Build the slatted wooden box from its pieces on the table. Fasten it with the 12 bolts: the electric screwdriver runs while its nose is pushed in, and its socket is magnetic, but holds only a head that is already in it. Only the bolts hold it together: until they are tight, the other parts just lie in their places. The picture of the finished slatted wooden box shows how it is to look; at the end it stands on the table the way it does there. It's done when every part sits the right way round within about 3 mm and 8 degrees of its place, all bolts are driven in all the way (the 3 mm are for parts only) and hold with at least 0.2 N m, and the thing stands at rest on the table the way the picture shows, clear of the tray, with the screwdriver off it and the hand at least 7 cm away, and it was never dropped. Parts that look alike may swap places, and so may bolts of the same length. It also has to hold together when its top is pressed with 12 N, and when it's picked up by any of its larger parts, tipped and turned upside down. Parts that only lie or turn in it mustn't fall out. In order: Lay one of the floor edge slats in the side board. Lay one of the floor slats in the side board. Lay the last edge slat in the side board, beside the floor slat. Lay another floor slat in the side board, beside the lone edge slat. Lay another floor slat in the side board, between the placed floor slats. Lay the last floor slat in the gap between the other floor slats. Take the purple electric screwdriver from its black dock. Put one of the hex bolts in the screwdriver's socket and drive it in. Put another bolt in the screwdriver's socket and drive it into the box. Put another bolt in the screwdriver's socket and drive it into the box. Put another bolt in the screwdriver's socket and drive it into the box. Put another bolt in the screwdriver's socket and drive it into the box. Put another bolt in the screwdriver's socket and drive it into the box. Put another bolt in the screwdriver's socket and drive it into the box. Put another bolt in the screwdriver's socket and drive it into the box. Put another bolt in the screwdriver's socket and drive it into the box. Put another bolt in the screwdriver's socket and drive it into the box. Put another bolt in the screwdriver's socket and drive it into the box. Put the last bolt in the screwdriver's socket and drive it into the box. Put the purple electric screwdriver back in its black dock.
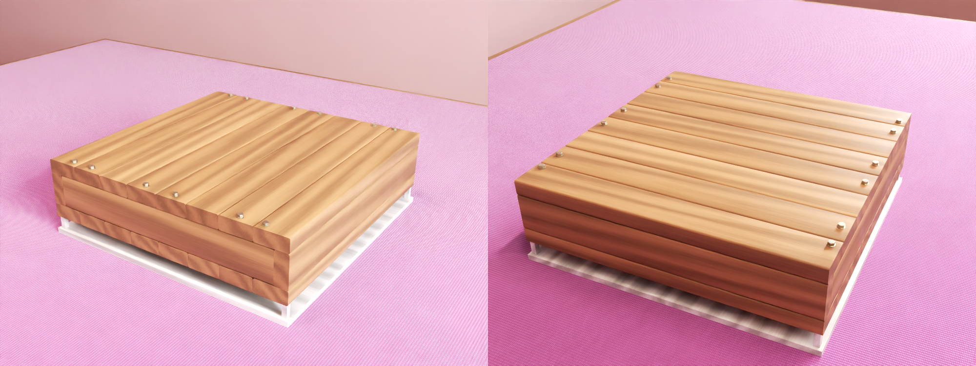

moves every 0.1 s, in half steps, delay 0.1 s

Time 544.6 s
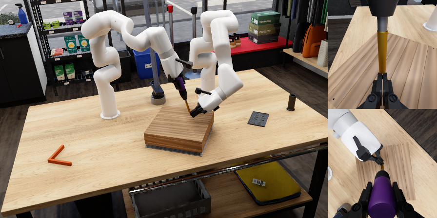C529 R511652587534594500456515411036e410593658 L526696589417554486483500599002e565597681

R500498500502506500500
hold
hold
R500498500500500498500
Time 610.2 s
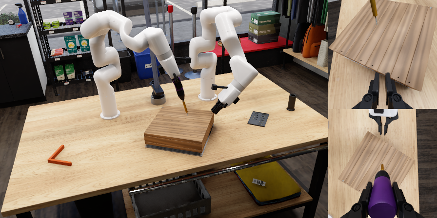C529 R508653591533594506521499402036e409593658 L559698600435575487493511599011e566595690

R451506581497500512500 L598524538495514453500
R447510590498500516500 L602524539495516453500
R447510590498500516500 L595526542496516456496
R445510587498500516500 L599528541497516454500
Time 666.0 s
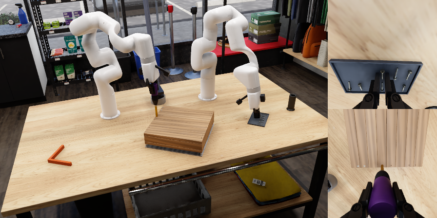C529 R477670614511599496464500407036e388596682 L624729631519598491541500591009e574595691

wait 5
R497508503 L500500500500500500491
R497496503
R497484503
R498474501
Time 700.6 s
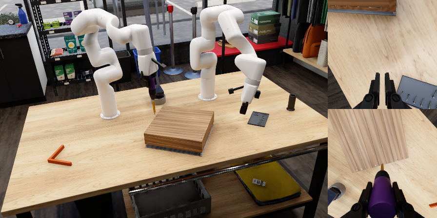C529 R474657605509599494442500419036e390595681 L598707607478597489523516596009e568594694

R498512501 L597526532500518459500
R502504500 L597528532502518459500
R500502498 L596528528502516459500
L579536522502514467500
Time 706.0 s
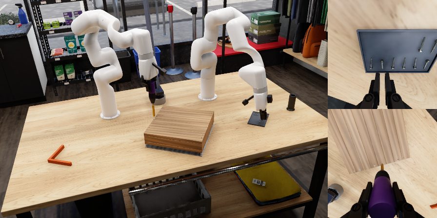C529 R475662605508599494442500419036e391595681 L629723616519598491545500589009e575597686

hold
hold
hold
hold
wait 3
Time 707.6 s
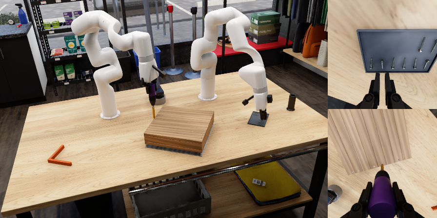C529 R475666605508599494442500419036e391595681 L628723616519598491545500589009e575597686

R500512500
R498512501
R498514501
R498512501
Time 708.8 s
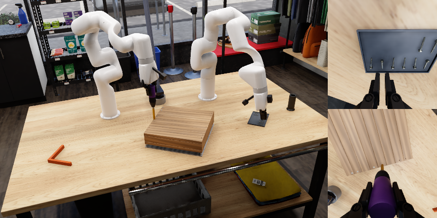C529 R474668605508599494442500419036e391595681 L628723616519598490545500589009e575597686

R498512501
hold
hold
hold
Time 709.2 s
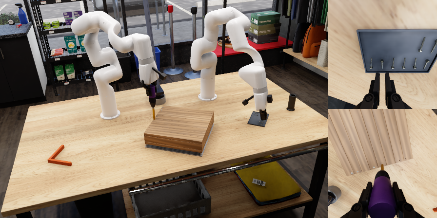C529 R474668605509599494442500419036e391595681 L628723616519598490545500589009e575597686

R498512501
hold
hold
hold
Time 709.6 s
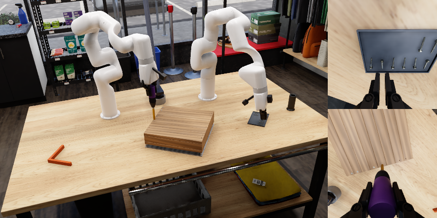C529 R474669605509599494442500419036e391595681 L628723616519598490545500589009e575597686

R498512501
hold
hold
R498512501
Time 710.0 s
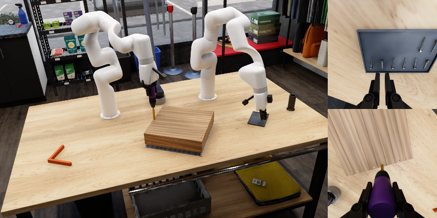C529 R474669605509599494442500419036e391595681 L628723616519598490545500589009e575597686

hold
hold
hold
R498512501
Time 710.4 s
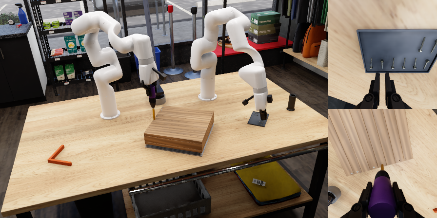C529 R474669605509599494442500419036e391595681 L628723616519598490545500589009e575597686

hold
hold
R498512501
hold
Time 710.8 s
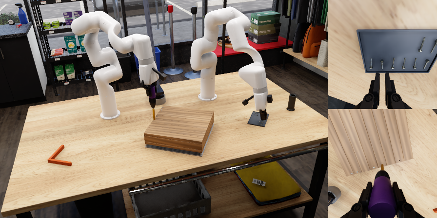C529 R474669605509599494442500419036e391595681 L628723616519598490545500589009e575597686

R498512501
hold
R498514501
hold
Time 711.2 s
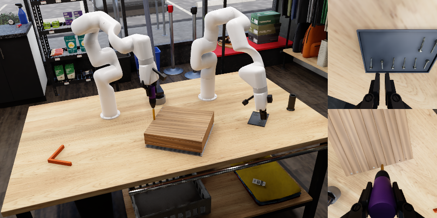C529 R474669605509599494442500419036e391595681 L628723616519598490545500589009e575597686

R498512501
hold
R498512501
hold
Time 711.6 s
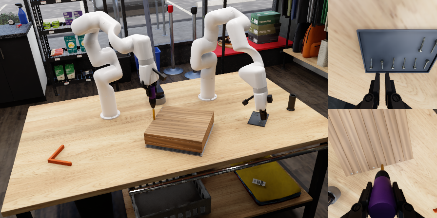C529 R474669605509599494442500419036e391595681 L628723616519598490545500589009e575597686

hold
R498512501
R498514501 L500504500
L500510498500498500500
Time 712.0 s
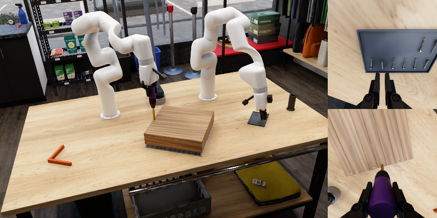C529 R474670605509599494442500419036e391595681 L628723616519598490545500589009e575597686

L500512500500496500500
L498510500500496500500
L500510502
L500512502500498500500
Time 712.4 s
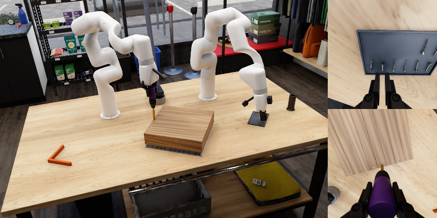C529 R474670605508599494442500419036e391595680 L628725616519598491543500590009e576597684

L500512502
L498512501
L500512502
L500512500
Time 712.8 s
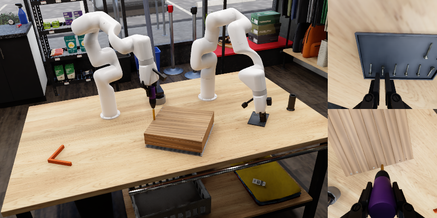C529 R474670605509599494442500419036e391595681 L628727616519598491543500590009e576598683

L500510498
L500506498
L500504500
L500500500
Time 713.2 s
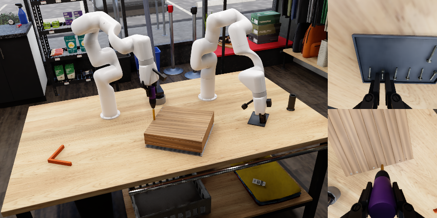C529 R474670605509599494442500419036e391595681 L628729616519598491542500591009e577599681

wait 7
R498514501
hold
hold
R498508501 L500500500500500500495
R498496501 L500500500500498500491
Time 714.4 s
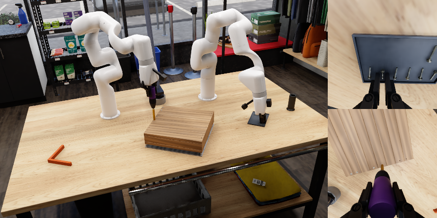C529 R474670605508599494442500419036e392595680 L628729616519598491543500591009e577599681

R498482501 L500494500
R500470502 L500500500500500500500
R500456500
R502460500
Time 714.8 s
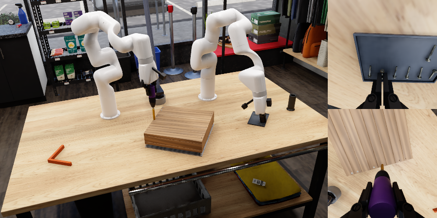C529 R474667605509599494442500419036e391595681 L628728616519598491542500591002e577598682

R500478500
R500486500
hold
hold
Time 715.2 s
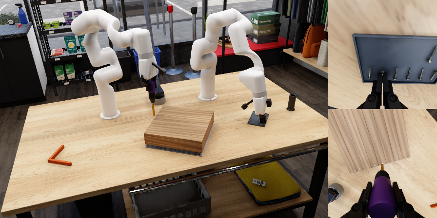C529 R474661605508599494442500419036e391595681 L628729616519598491542500591002e577599681

hold
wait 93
R505498497500502500500 L500494500
R516494494500506498500 L500482500
R531490485501510494500 L493468496501498504500
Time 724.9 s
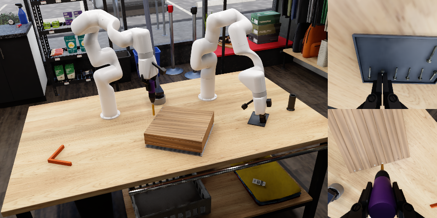C529 R475661605508599494441500419036e391595681 L628729616519598491542500591002e577599682

R546484474502514490500 L473458491500496510500
R560482467503520486500 L448456485500492518500
R577478463504524484500 L418462480497488530500
R584478461504526483500 L400470478499484539500
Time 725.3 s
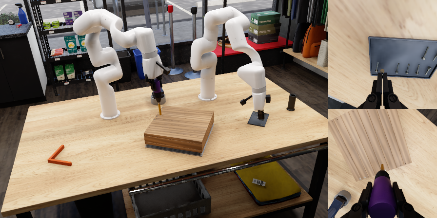C529 R484659600514599495433505426036e396593675 L623721615513599491539503592002e573596688

R589478456506528483500 L391474473498482541500
R583478455506526483500 L390470469500482541500
R574478460506522485500 L394472472500484541500
R561480468503518486500 L393466465500484541500
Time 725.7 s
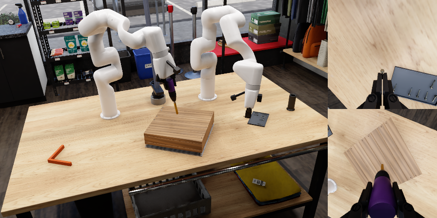C529 R501655592524597496422516440036e406593664 L602715610487599490525513596002e569594691

R541486477502512490500 L392468461502484542500
R524492485501508494500 L391468459504484542500
L399472467506484543500
R502496499 L398472471506486543500
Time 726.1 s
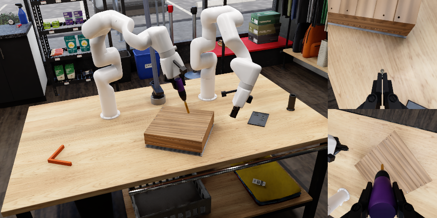C529 R511652586530595495417523449036e411593658 L580708602461591488509517598002e568594691

L397472475508486543500
L395474474508488541500
L396478472510486542500
R500498500500500498500 L397476468510488542500
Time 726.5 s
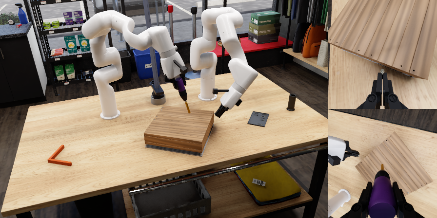C529 R511652586530595495417524449036e411593658 L558703597437577487495512599002e568595688

L399478469511488540500
L408482471508490533500
L422496481506494524500
L442506486502496515500
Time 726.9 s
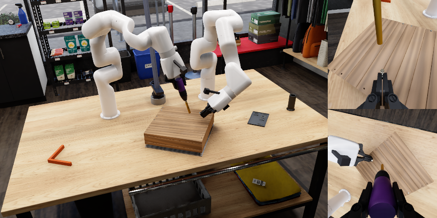C529 R511652586531595495417524449036e411593658 L538698591420559487485502599002e569597682

L457510491
L470508495
L486504499
hold
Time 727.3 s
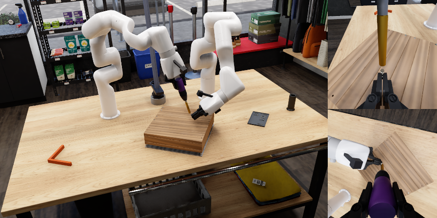C529 R511652586531595495417524449036e411593658 L528699589417554486484500599002e569598678

hold
hold
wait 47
L498496500
L496490499
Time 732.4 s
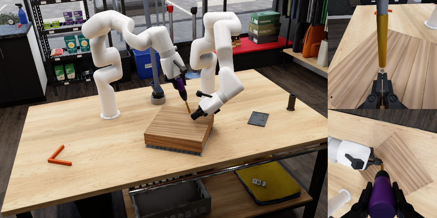C529 R511652586531595495417524449036e411593658 L527699588417554486483500599002e569598678

L496488499
L498490500
L500494502
L500496502
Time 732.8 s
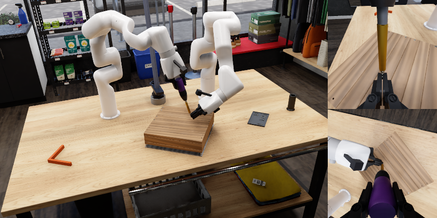C529 R511652586531595495417524449036e411593658 L527697588417554486483500599002e568598679

L498498501
L498498500
hold
hold
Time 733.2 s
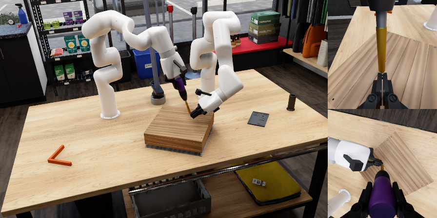C529 R511652586531595495417524449036e411593658 L527697589417554486483500599002e568598680

L500498500
L500496500
L498496500
L498496500
hold
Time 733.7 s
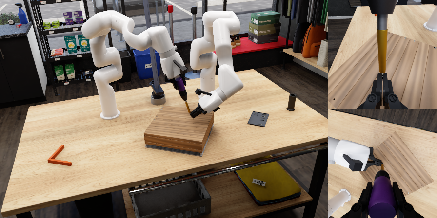C529 R511652586531595495418524449036e411593658 L527696588417554486483500599002e568598680

hold
hold
L500500500
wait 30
L500502500500500500514
L500502500500500500505
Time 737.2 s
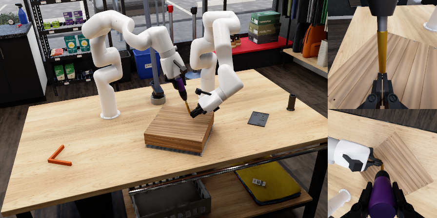C529 R511652586531595495417524449036e411593658 L526696588417554486483500599002e568598680

hold
hold
hold
hold
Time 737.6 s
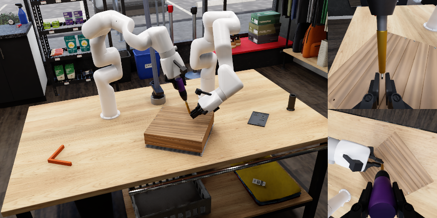C529 R511652586531595495417524449036e411593658 L526696588417554486483500599011e568598680

L502498500
L512494501
L526490502
L542486504
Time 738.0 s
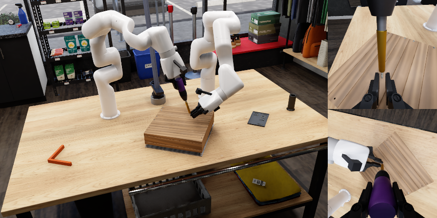C529 R511652586531595495417524449036e411593658 L528696589417554486483500599011e568598680

L550484506502500500500
L557490510511494499500
R498498500 L563500513522486495500
R487498501500500502500 L562508515533480492500
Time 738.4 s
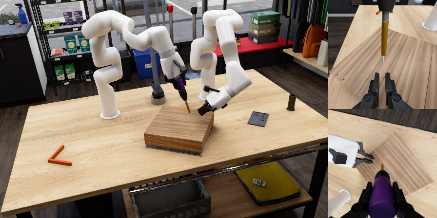C529 R511652586531595495417524449036e411593658 L539693590418555486480496598011e569597683

R471502501499500506500 L564512516542474490500
R448502502498500508500 L566514518544470488500
R429506503499500512500 L563516520546468489500
R413506503499502514500 L561518519544468488500
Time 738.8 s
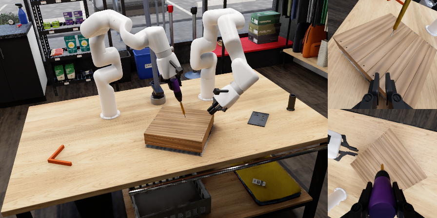C529 R503653586526596494416520449036e409593660 L552696594425565488460470587011e570596685

R404510503498502518500 L560516517542468488503
R394510503498502518500 L560514515540466487500
R392510504498500518500 L565512514541464485500
R402508505498500518500 L562514515539464485500
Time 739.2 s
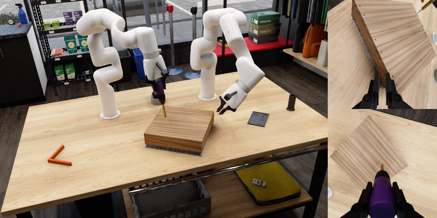C529 R483655587515599492414509449036e402593669 L565699597433574492439452562013e571596685

R415510504498500516500 L560516517539462485495
R446512501500500510500 L559518521536460486500
R475516500 L561516519535460484500
R494514499 L563516520533460483500
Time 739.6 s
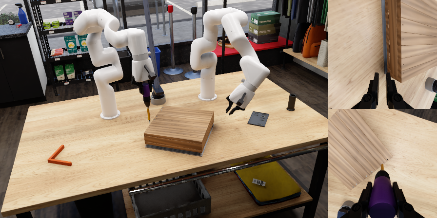C529 R468658587506599491414501449036e397593676 L578702601443582496420446528009e572596685

R497510497 L559516519533460483500
L561518519531456483500
R500500500500500502500 L560516515529456482500
L560516515530456480500
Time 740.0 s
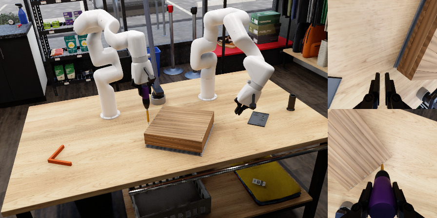C529 R468660587506599491414500449036e397593675 L590706605454589500412454491009e573597685

L562516515528456480500
L562518517526454480500
L561518519523456481500
L558516516521456481500
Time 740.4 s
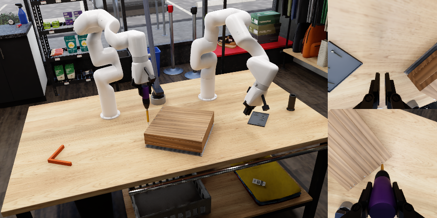C529 R468660587505599491414500449036e397593675 L603709609466594505416472454009e574597683

L560514517522454479500
L556516516520454478500
L553520517517456480500
L544532515513466482500
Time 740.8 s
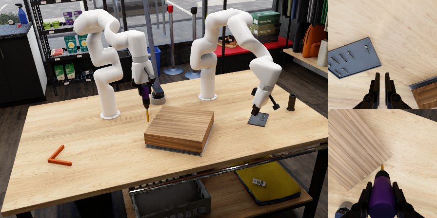C529 R468660587505599491414500449036e397593675 L615713612478597509433492426009e575598681

L529544507509480490500
L511546505505490495500
L508536502
L504520501
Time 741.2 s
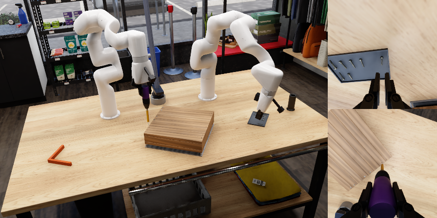C529 R468660587505599491414500449036e397593675 L621721614483598512444500417009e578601676

L500510502
hold
hold
hold
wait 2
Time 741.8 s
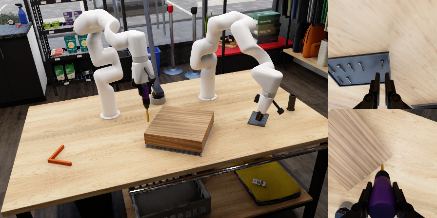C529 R468660587505599491414500449036e397593675 L621723614483598512444500417009e578601675

hold
hold
hold
hold
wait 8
